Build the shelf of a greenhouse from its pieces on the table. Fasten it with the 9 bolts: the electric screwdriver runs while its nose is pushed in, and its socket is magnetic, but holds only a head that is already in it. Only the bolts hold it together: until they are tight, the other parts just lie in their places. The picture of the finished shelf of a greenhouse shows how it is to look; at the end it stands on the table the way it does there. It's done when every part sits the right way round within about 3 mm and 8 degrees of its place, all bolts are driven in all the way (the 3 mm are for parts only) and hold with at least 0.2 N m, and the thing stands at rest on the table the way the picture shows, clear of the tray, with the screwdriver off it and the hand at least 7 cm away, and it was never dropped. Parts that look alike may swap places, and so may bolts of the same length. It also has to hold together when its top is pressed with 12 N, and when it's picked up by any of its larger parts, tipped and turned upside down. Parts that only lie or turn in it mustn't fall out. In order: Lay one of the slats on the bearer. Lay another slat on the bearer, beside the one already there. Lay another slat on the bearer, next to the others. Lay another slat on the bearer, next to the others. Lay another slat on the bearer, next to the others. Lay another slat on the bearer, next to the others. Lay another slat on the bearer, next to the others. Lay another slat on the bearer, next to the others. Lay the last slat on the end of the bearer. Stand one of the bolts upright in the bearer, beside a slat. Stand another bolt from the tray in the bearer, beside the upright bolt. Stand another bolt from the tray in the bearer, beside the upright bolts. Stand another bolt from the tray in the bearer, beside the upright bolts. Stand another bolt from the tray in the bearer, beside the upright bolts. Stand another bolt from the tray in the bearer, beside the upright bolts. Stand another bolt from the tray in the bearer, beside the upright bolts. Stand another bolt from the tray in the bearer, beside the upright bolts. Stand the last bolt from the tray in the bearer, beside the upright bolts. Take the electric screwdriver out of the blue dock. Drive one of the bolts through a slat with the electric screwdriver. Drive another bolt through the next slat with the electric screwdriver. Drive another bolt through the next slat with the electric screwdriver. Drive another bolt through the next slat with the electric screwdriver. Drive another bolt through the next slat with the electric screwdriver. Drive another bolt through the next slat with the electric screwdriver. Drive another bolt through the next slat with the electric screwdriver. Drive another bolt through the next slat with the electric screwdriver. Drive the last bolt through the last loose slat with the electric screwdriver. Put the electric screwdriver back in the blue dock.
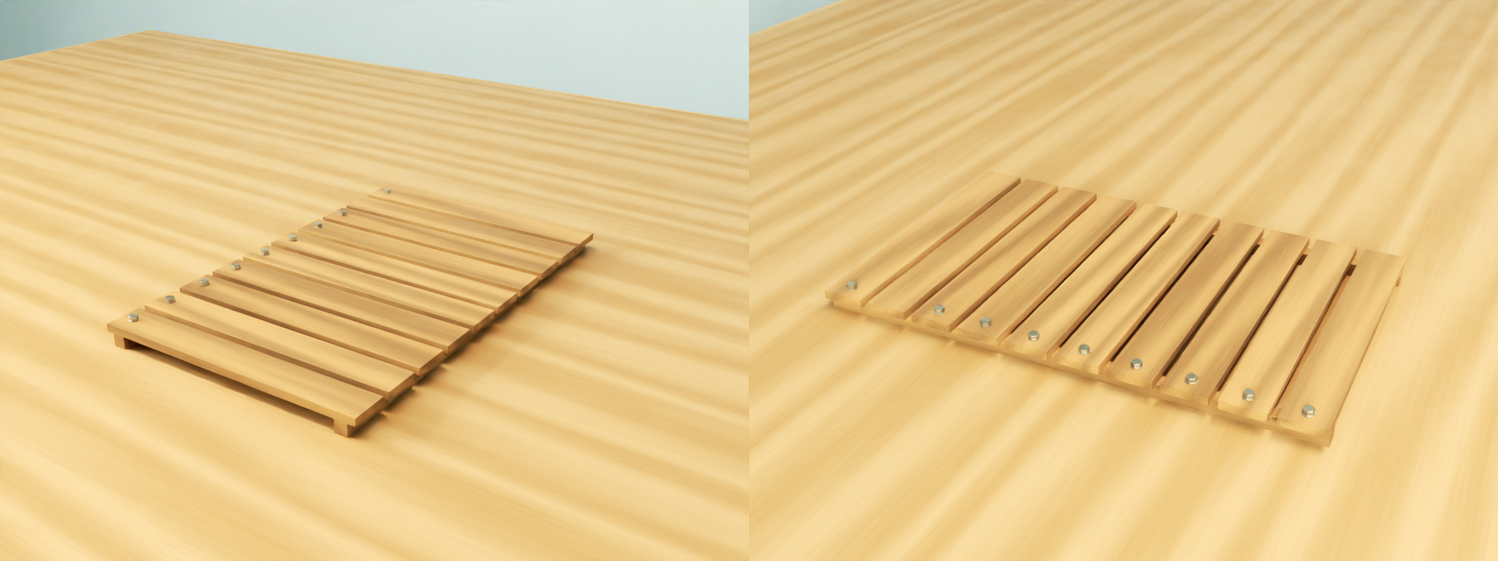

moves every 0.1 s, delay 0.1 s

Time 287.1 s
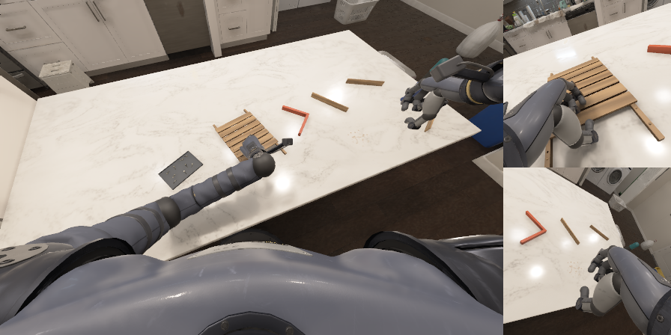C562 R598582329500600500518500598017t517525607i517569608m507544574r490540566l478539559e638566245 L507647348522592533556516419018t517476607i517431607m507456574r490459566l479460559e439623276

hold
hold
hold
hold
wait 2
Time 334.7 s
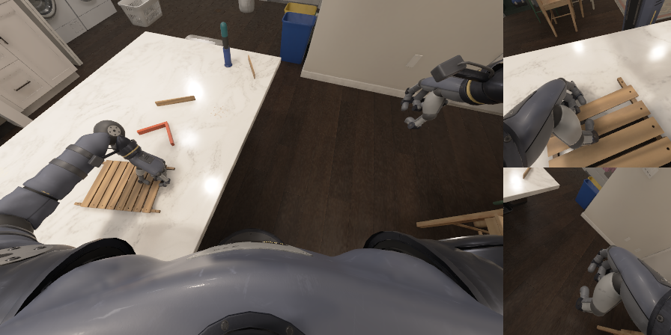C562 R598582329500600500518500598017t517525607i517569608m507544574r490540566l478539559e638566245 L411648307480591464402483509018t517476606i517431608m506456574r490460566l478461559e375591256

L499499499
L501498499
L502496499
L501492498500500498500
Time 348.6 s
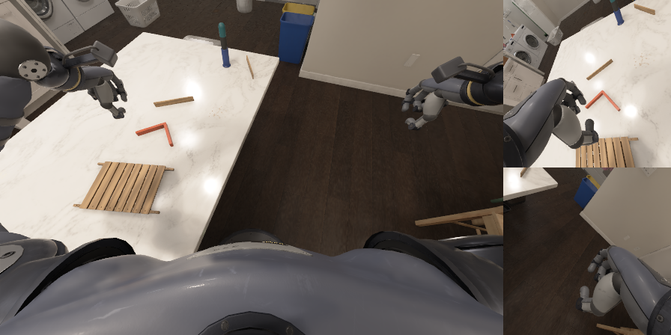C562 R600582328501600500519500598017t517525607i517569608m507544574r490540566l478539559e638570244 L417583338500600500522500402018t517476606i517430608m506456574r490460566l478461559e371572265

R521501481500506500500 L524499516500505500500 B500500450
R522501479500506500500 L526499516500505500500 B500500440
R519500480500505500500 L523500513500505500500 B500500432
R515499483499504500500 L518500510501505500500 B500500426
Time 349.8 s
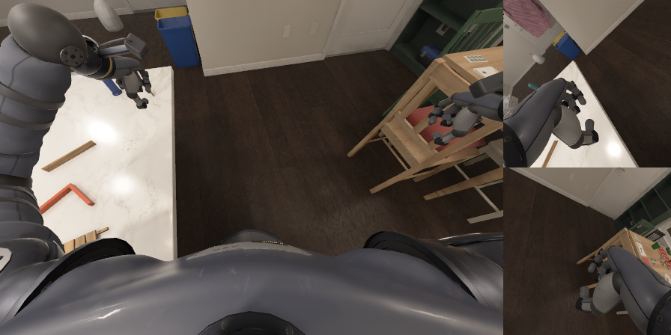C562 R609583318500600500528500596017t517525607i517569608m507544574r490540566l478539559e632584240 L428582345500600500513500401018t517476606i517430608m506456574r490460566l478461559e377576276

R480499520500495500500 L476500485500494500500 B500500486
R478499521500494500500 L474500483500494500500 B503500499
R478499521500494500500 L474500483500494500500 B508500511
R479500520501494500500 L476500485500495500500 B515500520
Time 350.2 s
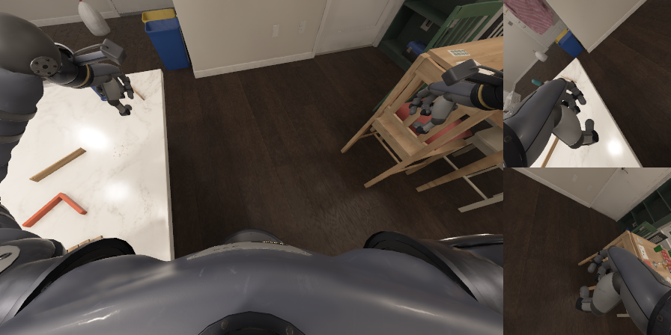C562 R600582328501600500519500598017t517525607i517569608m507544574r490540566l478539559e637568245 L417582337500600500523500403018t517476606i517430608m506456574r490460566l478461559e370572265

R481501519500495500500 L479501487499495500500 B522501529
R483500517500496500500 L483501488499495500500 B529501537
R483500515500496501500 L484501488500496499500 B536502545
R485500513501496501500e498460507 L485501489500497500500 B542502552
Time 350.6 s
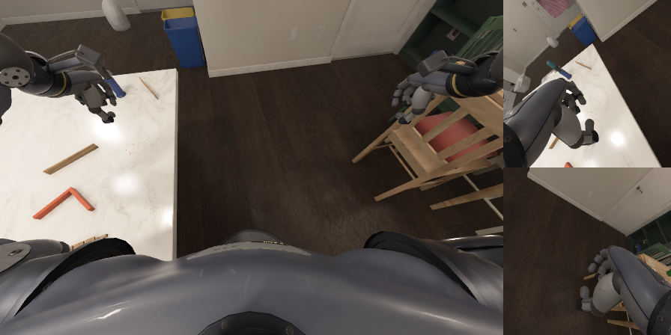C562 R593582334501600499513500599017t517525607i517569608m507544574r490540566l478539559e640553244 L410582332500600500529500404018t517476606i517430608m506456574r490460566l478461559e367568256

R486500513501496500500e497468510 L487500489500496500500e492473475 B548503559
R487500512500496500500 L488501491 B552503564
R488501511500497500500e496481511 L489501491499497500500 B557504570
R489500509501498500500 L490501491499497500500 B560504575
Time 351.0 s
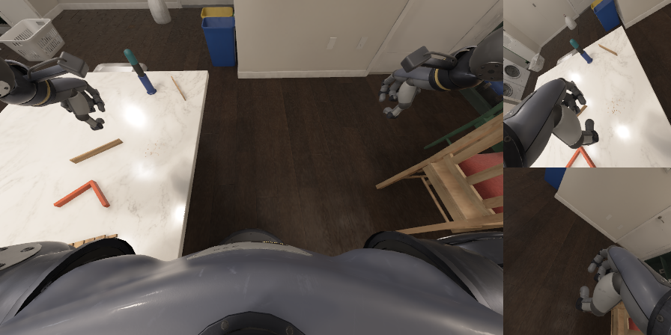C562 R587583339501600500507500600017t517525607i517569608m507544574r490540566l478539559e637536253 L404583326500600500534500406018t517476606i517430608m506456574r490460566l478461559e362553242

R489500508500498500500 L491500492500497499500e499471480 B563505579
R491499506500498500500 L492500494 B565505581
R493499504500498500500e499498505 L494500495500498500500e501488489 B566505582
R496499503 L496500497e500498496 B566505582
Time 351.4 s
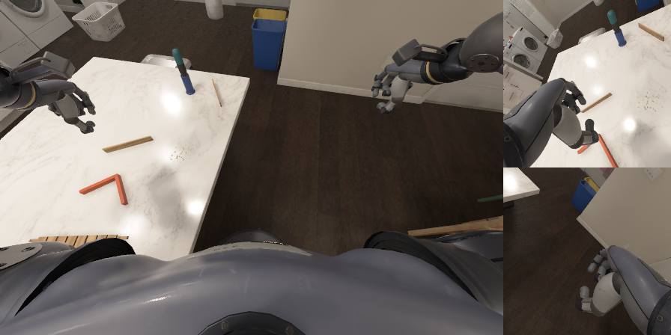C562 R583581342501600500504500600017t517525607i517569608m507544574r490540566l478539559e636530256 L401582323500600500537500407018t517476606i517430608m506456574r490460566l478461559e362543235

R498500502 L497500498e500501497 B566505583
B565505581
R499499499 L499501500 B563505579
R501499497 L501500502500501500500 B561505575
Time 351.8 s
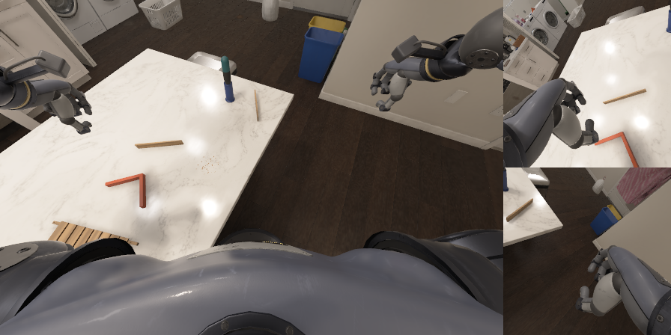C562 R583581342500600499503500600017t517525607i517569608m507544574r490540566l478539559e636530249 L401581323500600500537500407018t517476606i517430608m506456574r490460566l478461559e363542235

R504499495501501500500 L504500503 B557504570
R506499493501502500500 L506500505500502500500e499511511 B552504564
R508500491500503500500 L507499507501503500500 B547503559
R509499490 L507499507e501515516 B542503552
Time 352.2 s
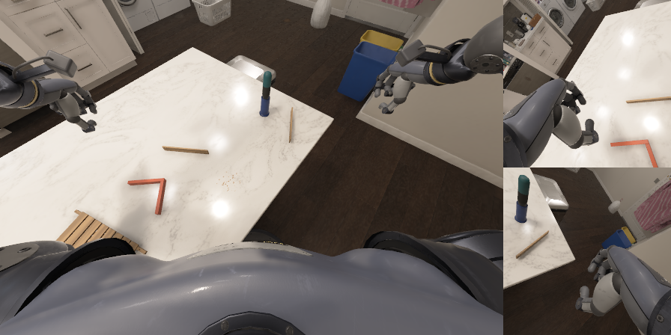C562 R585582340500600500506500600017t517525607i517569608m507544574r490540566l478539559e637535253 L403582325500600500535500406018t517476606i517430608m506456574r490460566l478461559e362549239

R511500489500503500500 L509500508500503500500 B536502544
R512500489500503500500 L511500510500504500500e503523523 B530502536
R514500487500504500500 L514500510500504500500 B523502527
R515499486500504500500 L515498511500503500500e508527528 B515501518
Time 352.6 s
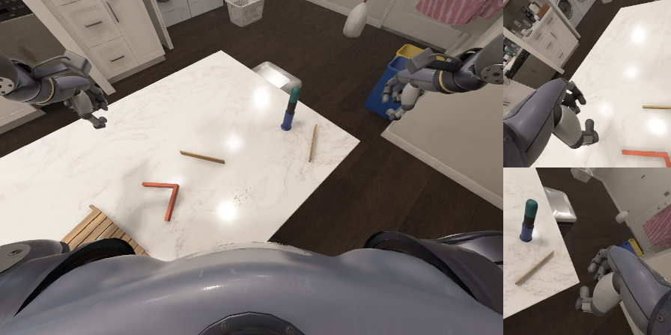C562 R591582335500600500511500599017t517525607i517569608m507544574r490540566l478539559e639546248 L408582330500600500530500405018t517476606i517430608m506456574r490460566l478461559e363558248

R516498485500504500500e501535490 L516499511500504500500 B508501508
R515499485500504500500 L516500510500504500500e511523527
R512501487500503500500e497533495 L513499508500503501500
R507498493 L507498505501502501500
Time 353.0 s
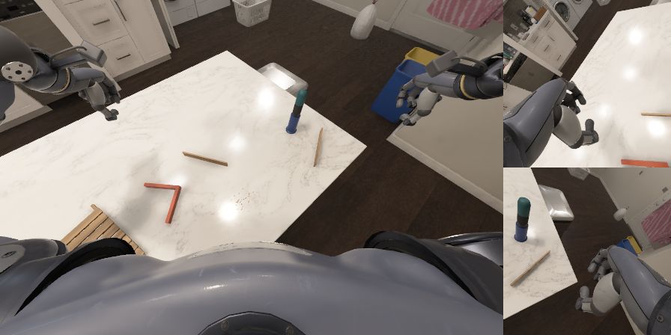C562 R596582331500600500516500599017t517525607i517569608m507544574r490540566l478539559e639558246 L413582335501600499525499403018t517476606i517430608m506456574r490460566l478461559e367568258

R502501497500501500500e498512501 L502501502
R500499500 L500500501e502503501
R500500500 L501500501
R501500499
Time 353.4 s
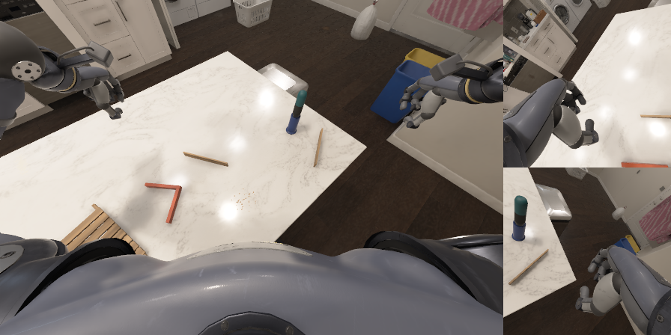C562 R597582330500600500517500599017t517525607i517569608m507544574r490540566l478539559e639564245 L415583336500600500524500403018t517476606i517430608m506456574r490460566l478461559e369570261

R502500499e499505501 L501500500
R502500499 L501500500
hold
R499500500 L499500500
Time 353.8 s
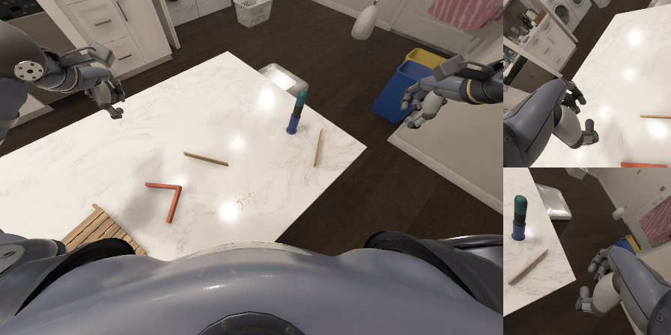C562 R598582329500600501517500599017t517525607i517569608m507544574r490540566l478539559e638566245 L415582336500600500524500403018t517476606i517430608m506456574r490460566l478461559e369570262

hold
hold
hold
R499502501500498500500
R497505502500496501500
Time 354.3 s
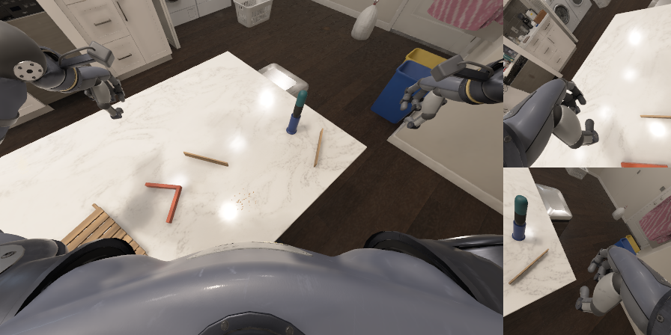C562 R598582329500600500517500599017t517525607i517569608m507544574r490540566l478539559e638565245 L415582336500600500524500403018t517476606i517430608m506456574r490460566l478461559e369570262

R494513505500490501500t500501499i500499499
R490521510500483502500t500503499i500496499m500500498r500500499l500500499
R486529513500477502500t500506498i501494498m500500497r500500497l501500497
R483536516500472503500m500500497
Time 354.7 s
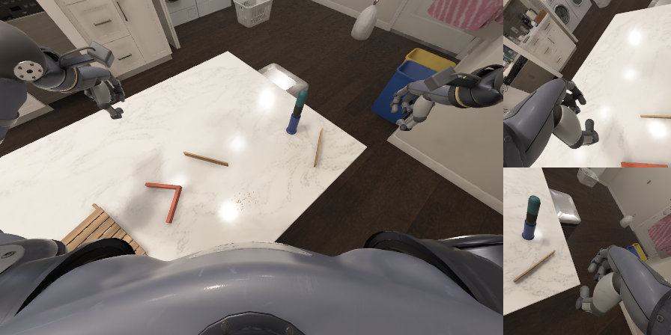C562 R595587332498600500502500600016t517526606i517568607m507544574r490540566l478539559e638567245 L415582336500600500524500403018t517476606i517430608m506456574r490460566l478461559e369570262

R481536516500472503500t501505499i501496499m500500497r500500497l501501497
R484530514500476503500m500500497r500500497l501500498e502486511
R487525512500479502500t500502500i500498500m500500497l500500498e497509514
R485527513500478503500t500497502i499502502m500500503r500500502l500500502
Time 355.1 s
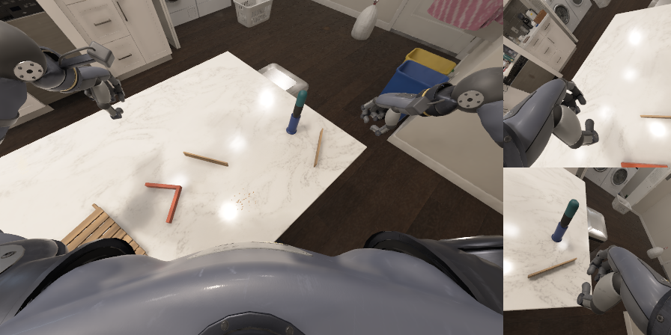C562 R588602338496600497465501594006t518532605i518562606m507544570r490540562l479540556e638563247 L415582336500600500524500403018t517476606i517430608m506456574r490460566l478461559e368570262

R480536516499473503500m500500505r500499503l500499503
R478544518499468503500
R476543519498467502500t500499500r500500502l500500502
R477540517498469502500
